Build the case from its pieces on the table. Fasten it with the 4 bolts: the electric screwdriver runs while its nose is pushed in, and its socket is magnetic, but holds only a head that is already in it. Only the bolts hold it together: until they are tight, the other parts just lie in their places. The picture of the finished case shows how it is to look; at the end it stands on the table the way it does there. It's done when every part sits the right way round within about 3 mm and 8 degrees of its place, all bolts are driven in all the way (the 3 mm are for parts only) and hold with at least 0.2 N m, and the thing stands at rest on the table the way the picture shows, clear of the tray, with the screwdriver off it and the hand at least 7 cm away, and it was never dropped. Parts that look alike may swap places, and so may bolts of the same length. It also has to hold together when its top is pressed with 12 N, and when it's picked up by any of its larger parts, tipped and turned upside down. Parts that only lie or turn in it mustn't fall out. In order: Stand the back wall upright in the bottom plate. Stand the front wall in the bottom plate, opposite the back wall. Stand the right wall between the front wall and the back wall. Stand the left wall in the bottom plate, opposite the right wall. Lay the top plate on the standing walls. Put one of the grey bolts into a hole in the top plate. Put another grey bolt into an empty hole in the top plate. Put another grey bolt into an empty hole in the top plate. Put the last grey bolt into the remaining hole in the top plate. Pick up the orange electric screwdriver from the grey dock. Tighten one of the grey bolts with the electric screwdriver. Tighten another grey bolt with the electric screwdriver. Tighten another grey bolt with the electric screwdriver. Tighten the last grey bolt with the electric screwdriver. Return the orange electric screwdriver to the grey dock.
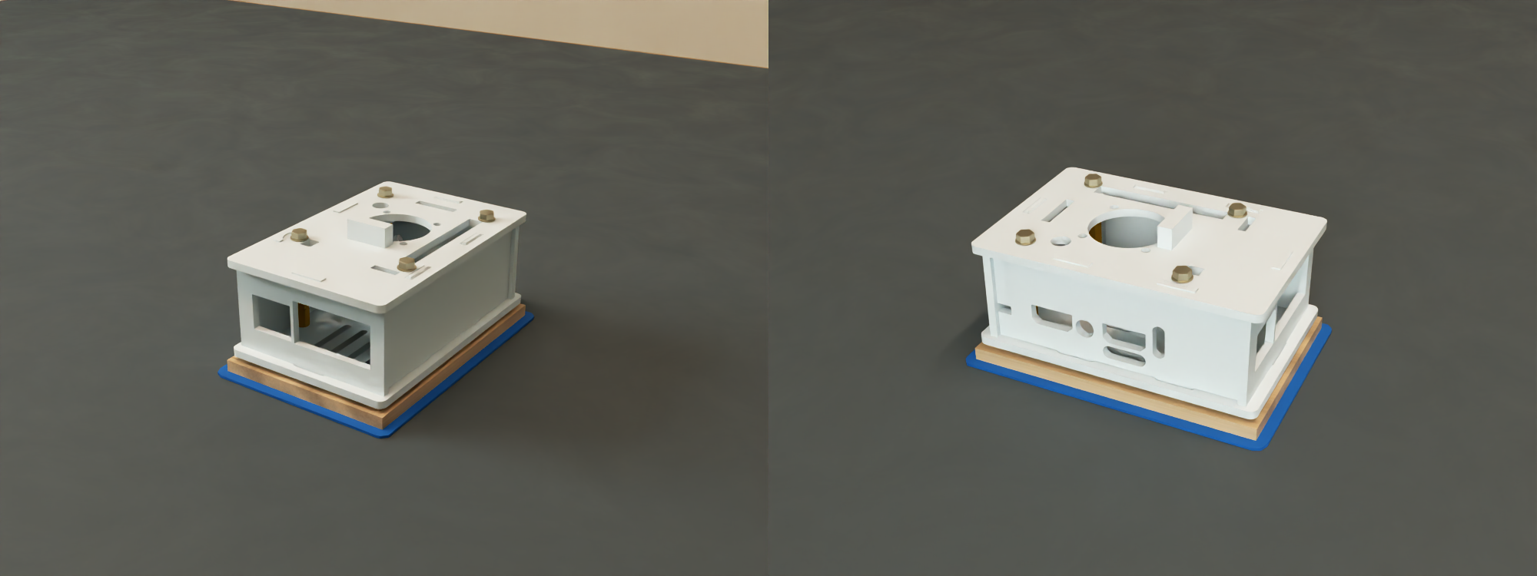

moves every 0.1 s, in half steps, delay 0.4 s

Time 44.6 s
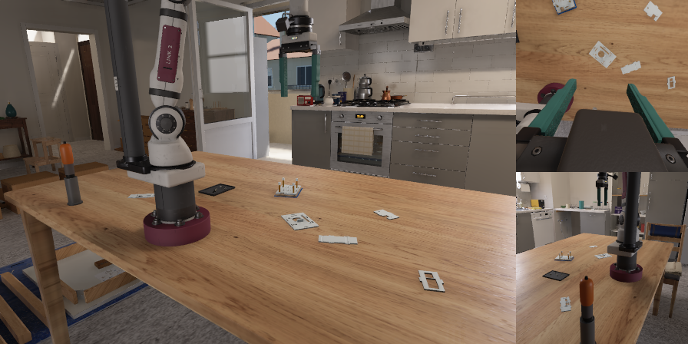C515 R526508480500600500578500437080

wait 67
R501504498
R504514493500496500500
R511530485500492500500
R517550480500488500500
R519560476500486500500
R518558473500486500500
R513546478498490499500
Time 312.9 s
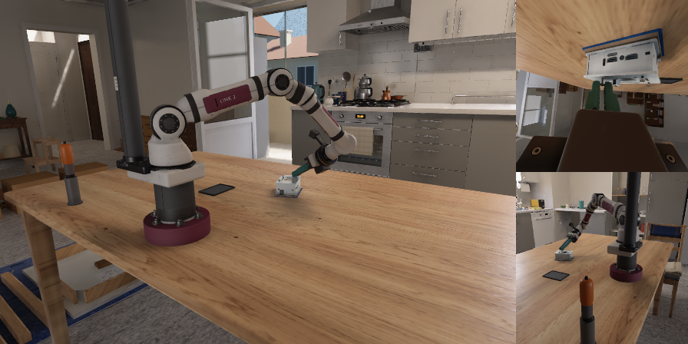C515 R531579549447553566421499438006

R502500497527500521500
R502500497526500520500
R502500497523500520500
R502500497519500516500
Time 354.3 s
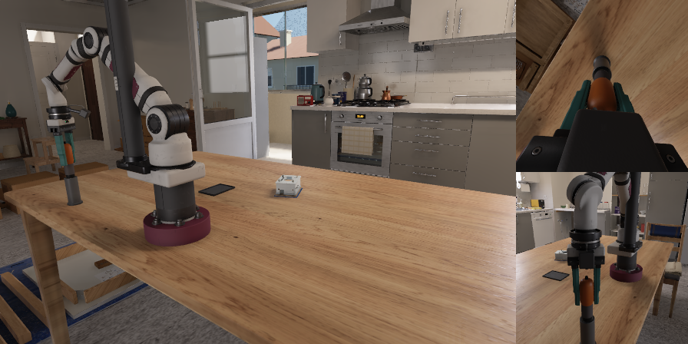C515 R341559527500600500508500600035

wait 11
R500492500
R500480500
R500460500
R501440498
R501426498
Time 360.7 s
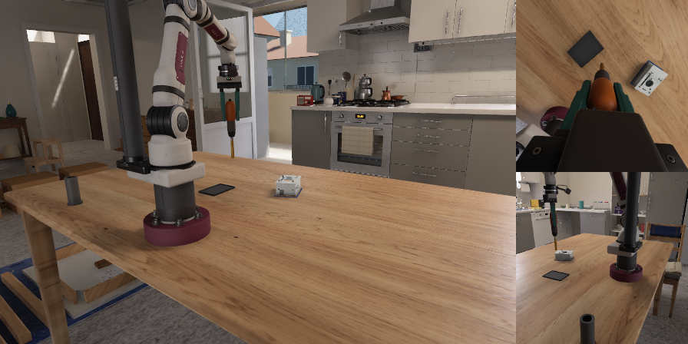C515 R475530552500600500599500514035

R593510464499530497500
R587510462499528497500
R582512462499526497500
R565518468498520499500
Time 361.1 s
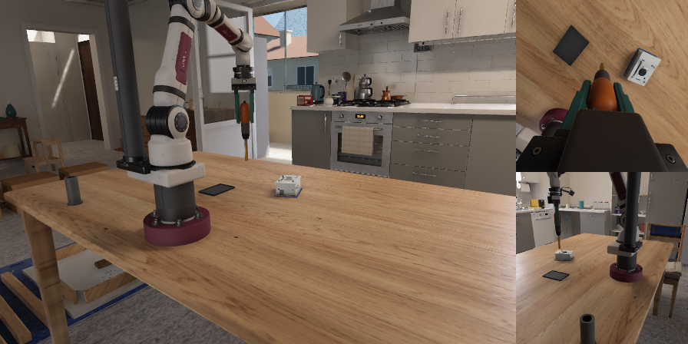C515 R489532547500600500600500499035

R545520478500514500500
R528526488501510498500
R514532496
R503534499
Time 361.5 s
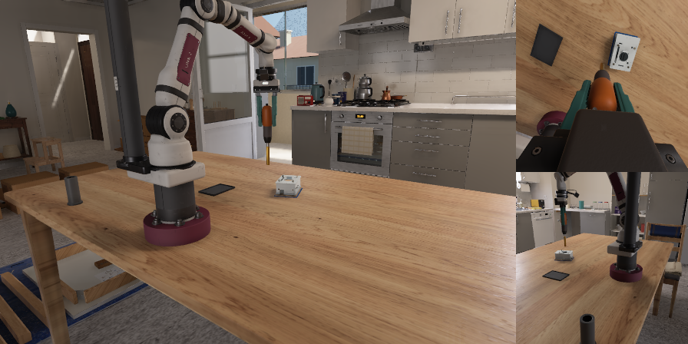C515 R508534540500600500598500478035

R500528500
R500516500
hold
hold
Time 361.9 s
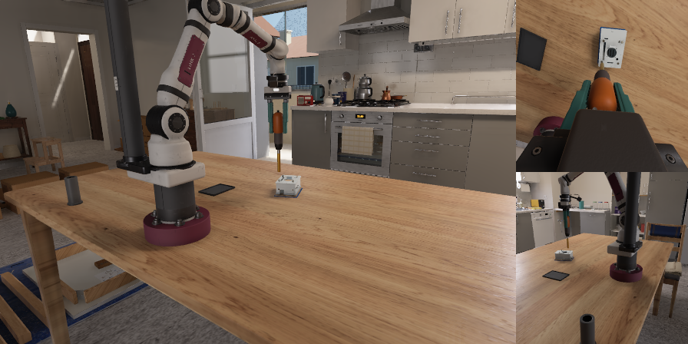C515 R515540536500600500596500471035

hold
hold
hold
R500500500
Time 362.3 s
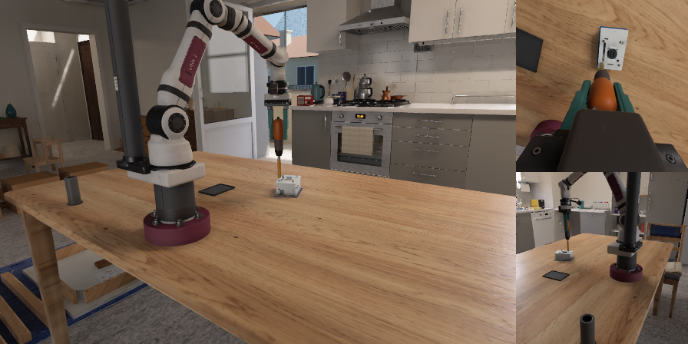C515 R514545536500600500596500471035

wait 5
R499500502
R501504503497500501500
R501508503
R500508500
R500504500
R500502500
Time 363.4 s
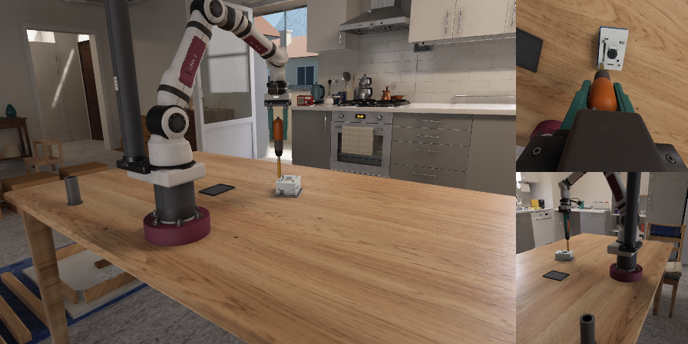C515 R514545537500600500596500471035

R500506500
R500508500
R500508500
R500510500
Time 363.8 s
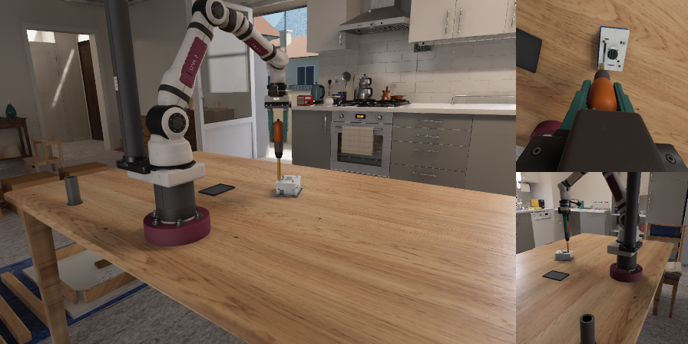C515 R514546537500600499596500471035

R498510499
R500508500
R500508500
hold
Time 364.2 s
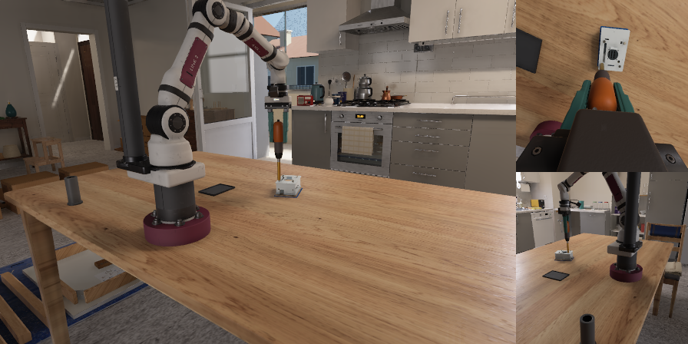C515 R515547537500600499596500471035

hold
hold
hold
hold
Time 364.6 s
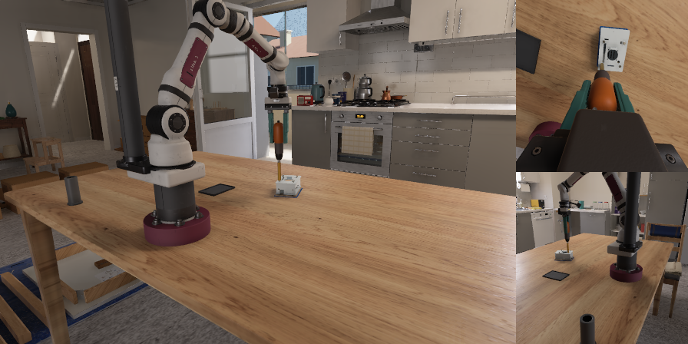C515 R515548537500600499596500471035

hold
hold
hold
hold
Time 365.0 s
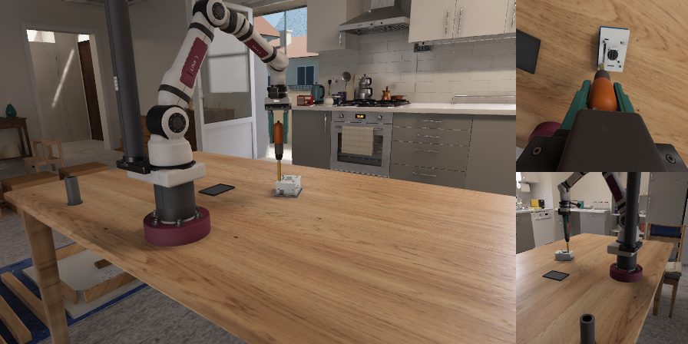C515 R515548537500600499596500471035

hold
hold
R501508498
hold
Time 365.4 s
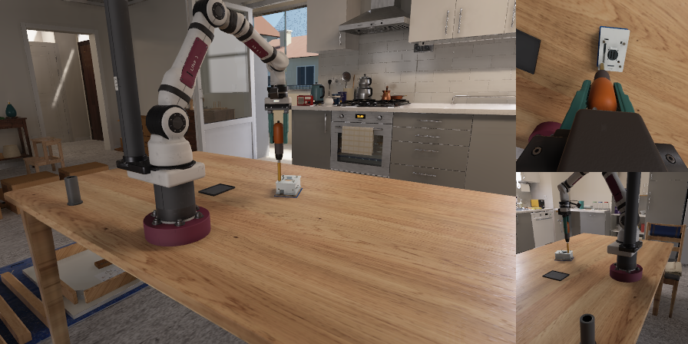C515 R515548537500600499596500471035

hold
R498506499
hold
hold
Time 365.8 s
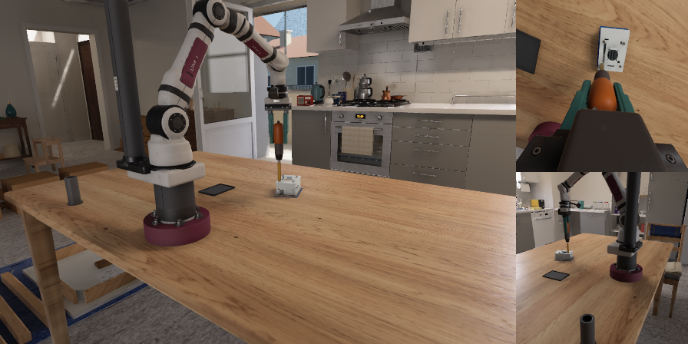C515 R515548537500600499596500471035

hold
R498508499
hold
hold
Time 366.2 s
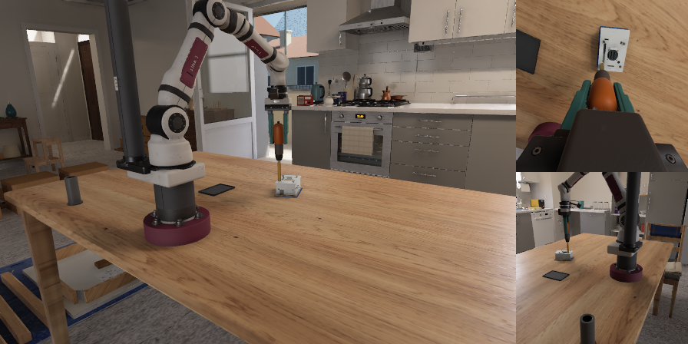C515 R515548537500600499596500471035

R500506500
hold
hold
hold
